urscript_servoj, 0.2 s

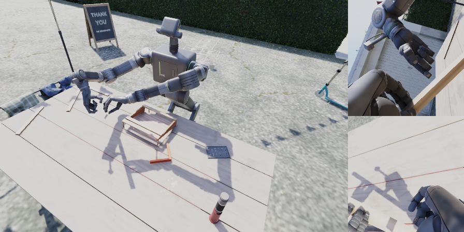R joints 61 37 -29 76 84 -96 68, 550 -203 239, -33 83 -46, 69 -12 -71, 28, tips 16 17 107, 17 76 108, 6 43 74, -10 40 66, -21 39 59. L joints 112 13 -123 99 -6 -32 88, 567 -116 256, 72 -22 -66, -17 86 -48, 3, tips 18 -39 123, 20 -57 125, 6 -55 124, -12 -53 120, -28 -55 110. Torso joints 275. Base. Camera 1110 609 948, -68 -35 -65, -50 86 5
servoj([1.0699, 0.6482, -0.5054, 1.3214, 1.4575, -1.6773, 1.1876]) # right
rq_move(182) # right
set_thumb([0.016, 0.017, 0.107]) # right
set_index([0.017, 0.076, 0.108]) # right
set_middle([0.006, 0.043, 0.074]) # right
set_ring([-0.010, 0.040, 0.066]) # right
set_little([-0.021, 0.039, 0.059]) # right
servoj([1.9624, 0.2229, -2.1417, 1.7239, -0.1102, -0.5557, 1.5309]) # left
rq_move(248) # left
set_thumb([0.018, -0.039, 0.123]) # left
set_index([0.020, -0.057, 0.125]) # left
set_middle([0.006, -0.055, 0.124]) # left
set_ring([-0.012, -0.053, 0.120]) # left
set_little([-0.028, -0.055, 0.110]) # left
set_torso([0.275])
set_base([0.000, 0.000, 0.0000])

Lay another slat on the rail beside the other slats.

servoj([1.0740, 0.6434, -0.5084, 1.3089, 1.4547, -1.6764, 1.1821]) # right
set_middle([0.006, 0.044, 0.074]) # right
servoj([1.9578, 0.2214, -2.1412, 1.7143, -0.1126, -0.5492, 1.5323]) # left
rq_move(255) # left
set_thumb([0.022, -0.072, 0.104]) # left
set_index([0.020, -0.035, 0.114]) # left
set_middle([0.005, -0.042, 0.116]) # left
set_ring([-0.011, -0.051, 0.119]) # left
set_base([-0.055, 0.005, -0.0029])
